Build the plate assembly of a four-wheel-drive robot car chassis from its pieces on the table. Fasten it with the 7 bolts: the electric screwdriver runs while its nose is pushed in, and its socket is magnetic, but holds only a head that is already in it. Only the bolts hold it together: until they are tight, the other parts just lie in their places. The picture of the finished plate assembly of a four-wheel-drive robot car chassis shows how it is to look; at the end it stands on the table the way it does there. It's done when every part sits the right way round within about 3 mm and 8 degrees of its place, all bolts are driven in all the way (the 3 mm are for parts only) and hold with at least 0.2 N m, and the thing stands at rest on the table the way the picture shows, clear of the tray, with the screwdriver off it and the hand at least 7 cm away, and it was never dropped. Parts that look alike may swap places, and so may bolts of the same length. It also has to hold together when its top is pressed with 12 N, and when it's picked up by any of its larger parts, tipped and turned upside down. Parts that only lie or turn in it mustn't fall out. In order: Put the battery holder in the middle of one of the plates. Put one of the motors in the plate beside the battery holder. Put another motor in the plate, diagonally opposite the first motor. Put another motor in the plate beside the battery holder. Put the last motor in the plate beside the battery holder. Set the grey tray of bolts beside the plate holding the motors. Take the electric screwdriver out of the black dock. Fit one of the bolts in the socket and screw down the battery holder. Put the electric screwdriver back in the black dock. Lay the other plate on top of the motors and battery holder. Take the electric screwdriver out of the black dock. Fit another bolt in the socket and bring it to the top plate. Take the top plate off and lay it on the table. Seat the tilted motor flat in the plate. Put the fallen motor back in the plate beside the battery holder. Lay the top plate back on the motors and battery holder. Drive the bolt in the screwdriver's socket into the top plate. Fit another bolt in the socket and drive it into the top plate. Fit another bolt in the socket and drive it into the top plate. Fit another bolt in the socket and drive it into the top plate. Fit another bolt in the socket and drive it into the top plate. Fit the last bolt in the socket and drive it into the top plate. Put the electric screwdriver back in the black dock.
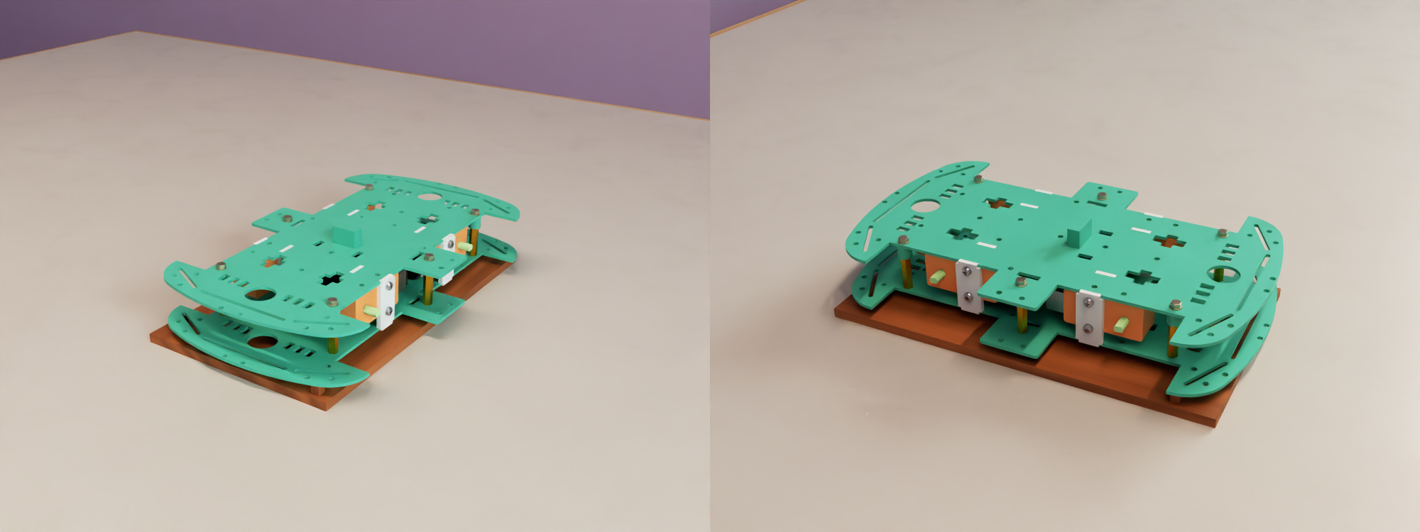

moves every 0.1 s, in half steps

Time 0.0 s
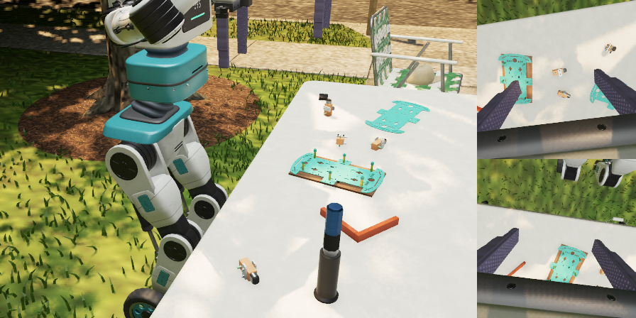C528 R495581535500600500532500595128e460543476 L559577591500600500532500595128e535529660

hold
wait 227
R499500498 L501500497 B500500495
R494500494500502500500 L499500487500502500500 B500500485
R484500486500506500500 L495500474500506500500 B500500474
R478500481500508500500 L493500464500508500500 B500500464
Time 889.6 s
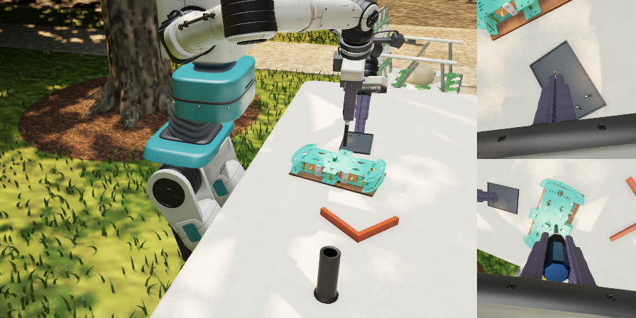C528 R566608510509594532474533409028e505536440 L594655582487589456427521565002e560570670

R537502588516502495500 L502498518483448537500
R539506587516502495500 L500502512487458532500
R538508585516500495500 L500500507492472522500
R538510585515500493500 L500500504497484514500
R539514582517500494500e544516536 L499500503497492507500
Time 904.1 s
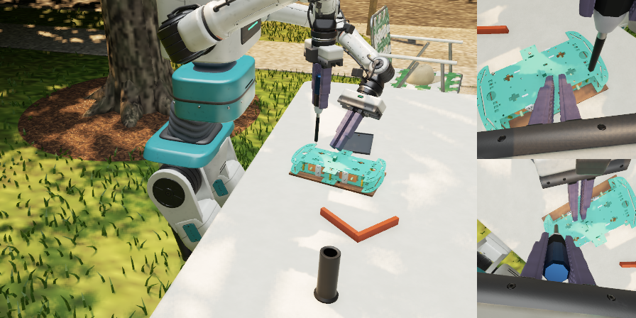C528 R555620553502600501536500407028e535526485 L567649543447571453434500575009e573579640

hold
hold
hold
hold
hold
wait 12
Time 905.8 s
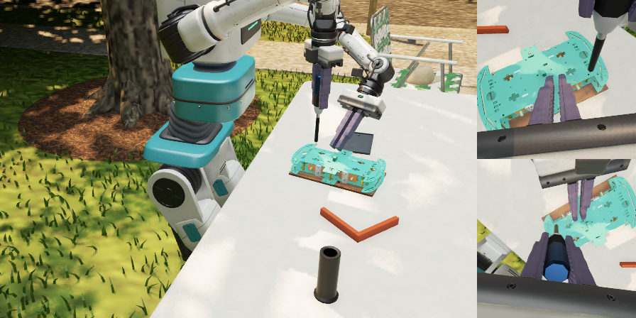C528 R555620553502600501536500407028e535526485 L567649543447571453434500575009e573579640

hold
hold
hold
hold
hold
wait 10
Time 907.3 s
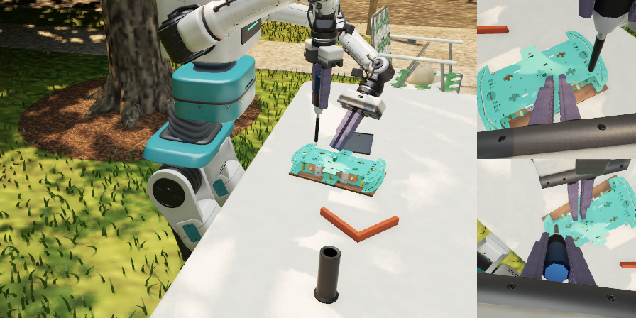C528 R555620553502600501536500407028e535526485 L567649543447571453434500575009e573579640

hold
hold
hold
hold
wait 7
L500502500
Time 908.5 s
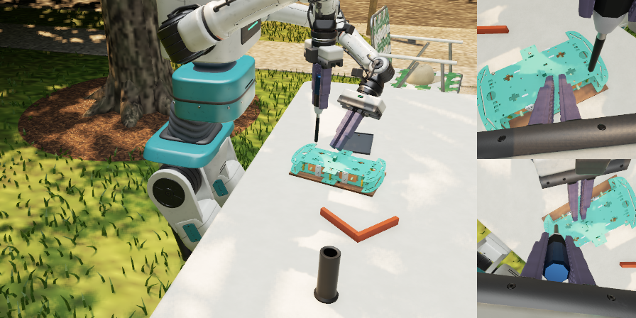C528 R555620553502600501536500407028e535526485 L567649543447571453434500575009e573579640

R500502500 L500504500
R499506498 L498508501
R497510499 L500512500
R497512499 L500512500
R500508500498500501500 L500510500
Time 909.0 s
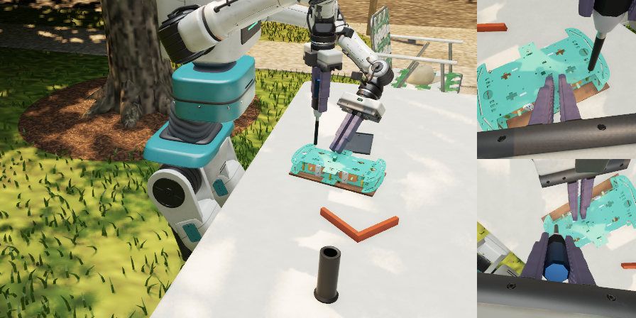C528 R555622553502600501536500407028e536527485 L567651543447571453434500575009e573580640

R500504500 L500508500
R502502499
hold
R502500499
R500500500
hold
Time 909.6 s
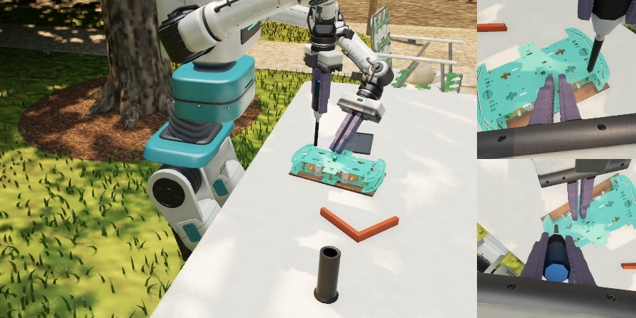C528 R555623553501600500536500407028e536528486 L567651543447570453434500575009e573580640

R497500499
R499500498
R502500499500500500500
hold
R501500502
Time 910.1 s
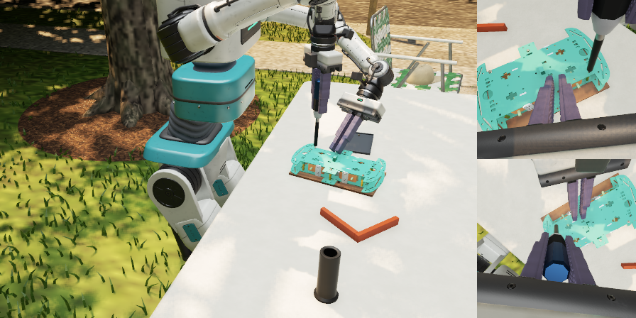C528 R555623553501600500536500407028e536528486 L567651543447570453434500575009e573580640

hold
R498500501
R499500498
hold
R502500499
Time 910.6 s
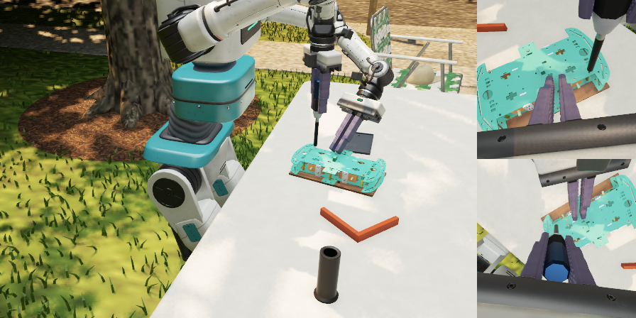C528 R555623553502600500536499407028e536527486 L567651543447570453434500575009e573580640

R503500501
R501500502
R499502503
hold
R500502500
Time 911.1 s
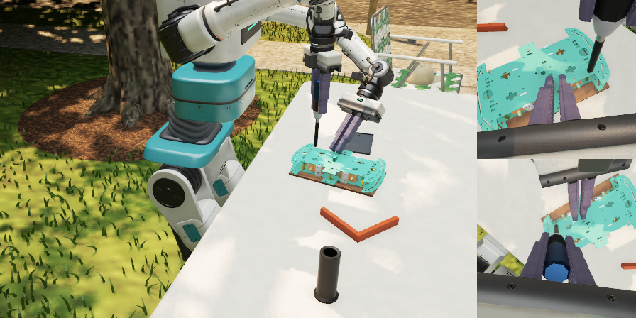C528 R555624553502600500536499407028e536528487 L567651543447570453434500575009e573580640

hold
hold
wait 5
R500500500501500502500
hold
hold
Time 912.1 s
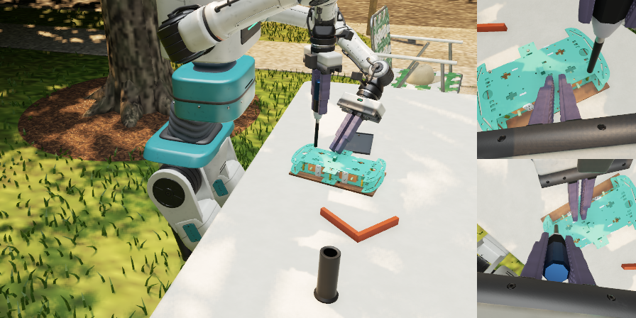C528 R555624553502600500536499407028e536528486 L567651543447570453434500575009e573580640

hold
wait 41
R500504500
R500508500
R500510500e500498504
R500514500
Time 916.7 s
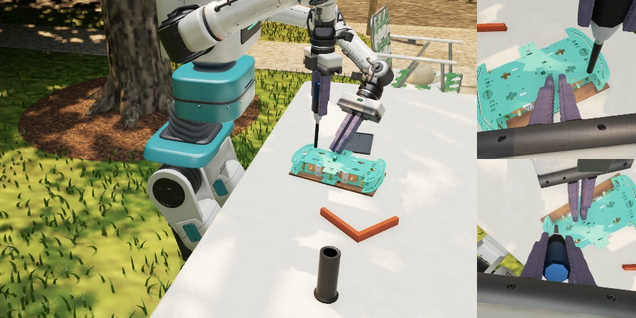C528 R555625553502600500536499407028e536528487 L567651543447571453434500575009e573580640

R500516500
R500518500
hold
hold
hold
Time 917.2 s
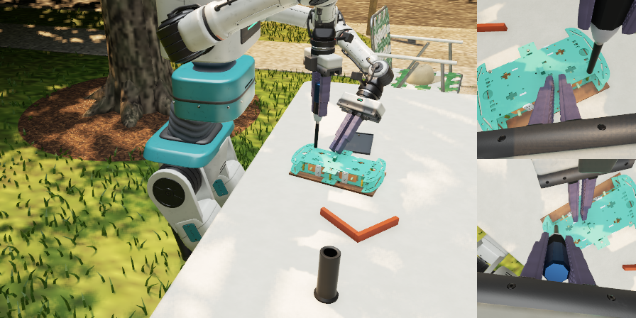C528 R555626553501600500536499407028e537528487 L567651543447571453434500575009e573580640

hold
hold
hold
hold
hold
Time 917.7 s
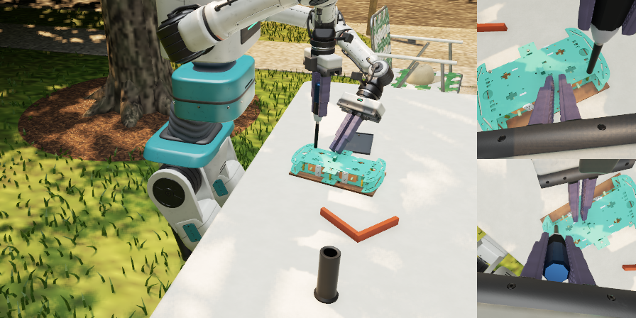C528 R555626553501600499536499407028e537528488 L567651543447571453434500575009e573580640

hold
hold
hold
hold
R500516500
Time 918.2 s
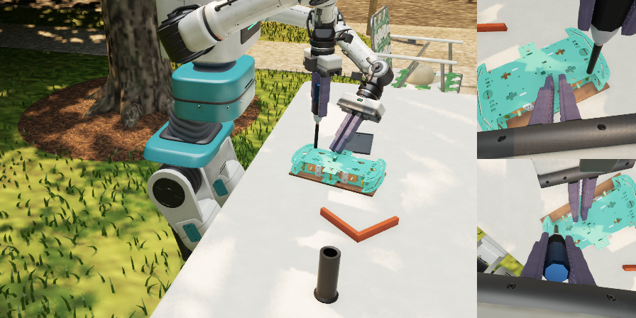C528 R555626553502600500536499407028e537528488 L567651543447571453434500575009e573580640

R500518500
R500518500
hold
hold
hold
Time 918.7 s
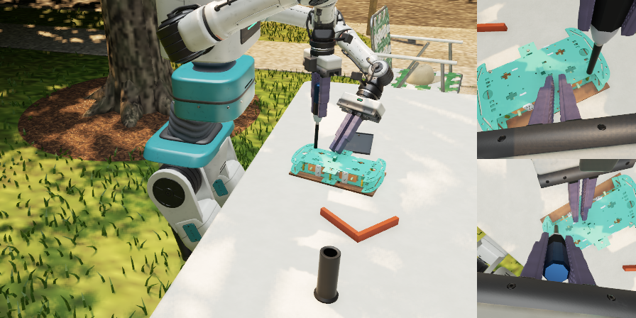C528 R555626553502600500536499407028e537528487 L567651543447571453434501575009e573580640

hold
hold
hold
hold
hold
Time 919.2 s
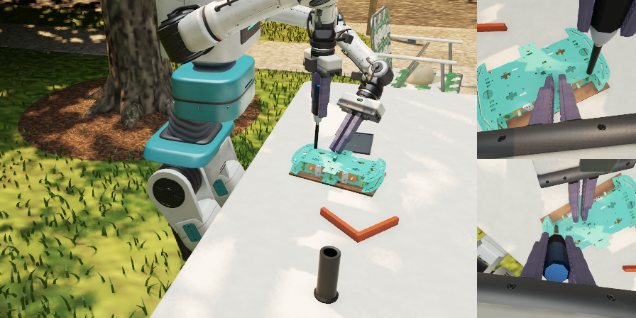C528 R555627553502600500537499407028e537528487 L567651543447571453434500575009e573580640

hold
hold
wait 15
R500514500
R500512500
R500506500
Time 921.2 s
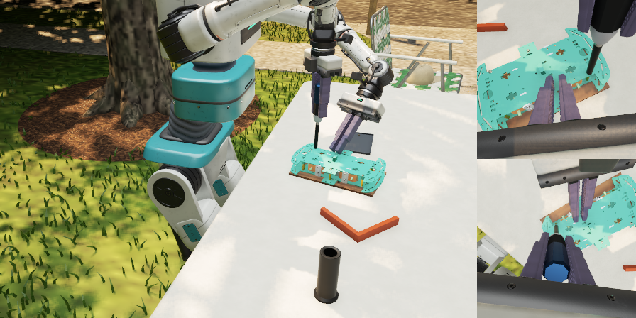C528 R555627553501600500536499407028e537528487 L567651543447571453434500575009e573580640

R500498500
R500486500
R499476498 L500506500
R499462498 L500500500
R499460498 L499492503503498501500
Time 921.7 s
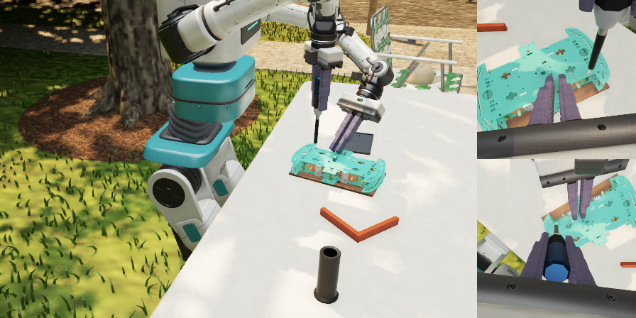C528 R555621553501600501536500407028e535526486 L567651543447571453434500575009e573580640

R500466500 L503482508508494502500
R501476502 L506476513517486504500
R500486500 L509478525527476509500
L513482539539466513500
L516488551549458514500e507444507
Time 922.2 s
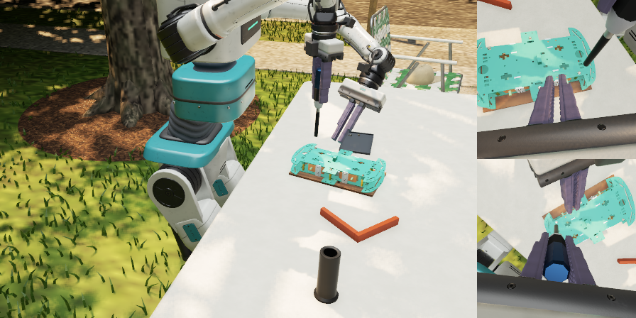C528 R555616553501600500536500407028e534524485 L569646549450577459422481559009e574572643

L520492561554452513500
L525496569554448510500
L530500576555446508500
L531506578553446504500
L529508579552444503500
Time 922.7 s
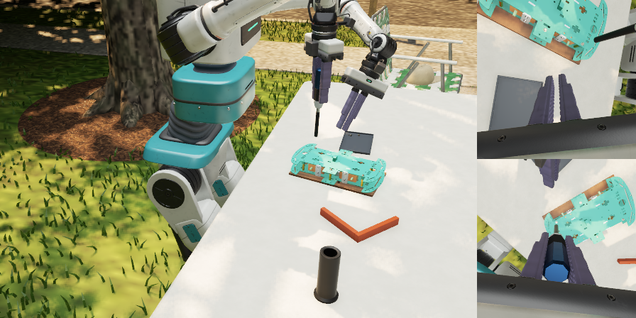C528 R555616553501600500536500407028e534524485 L576645568459589479410457499009e574559646

L528510580549442499500
L528512577547440496500
L526516574548440493500e498468501
L525518569546440490500
L522520560542444487500e498492501
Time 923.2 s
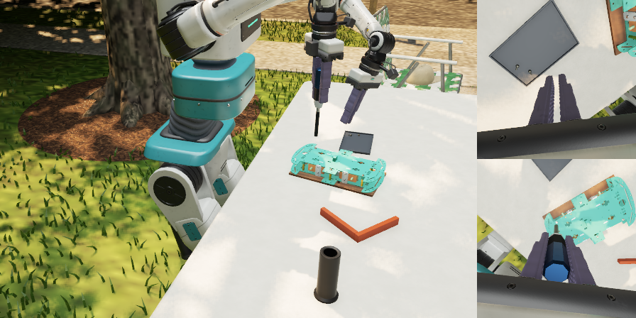C528 R555616553501600500536500407028e534523485 L584650591470595502432480429009e573550648

L514524548536448486500
L510518534527460487500e501504497
L507510522518474491500e501512502
L503508512509486496500
L503504505503494498500
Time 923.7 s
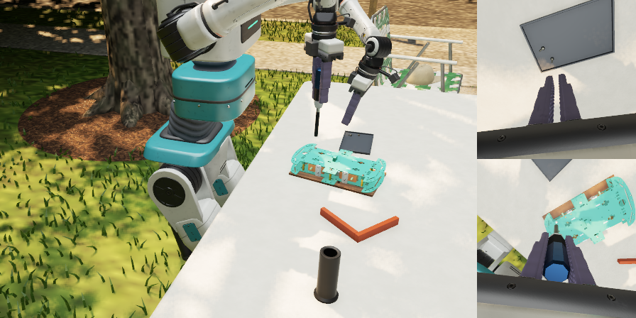C528 R555616553501600500536500407028e534523485 L586653598476596512454500411009e573553649

hold
hold
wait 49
L500504500500504500500
L503510501500512500500
L508520502500520500500
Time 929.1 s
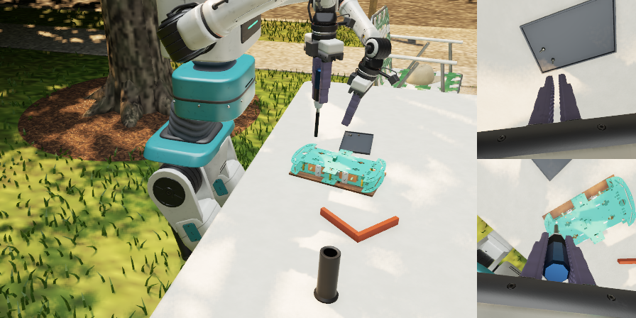C528 R555616553501600500536500407028e534523485 L586654598476596513451500413009e573553648

L513528501500530500500
L511532502500532500500
L506528501500522500500
L503522501500512500500
L503516501
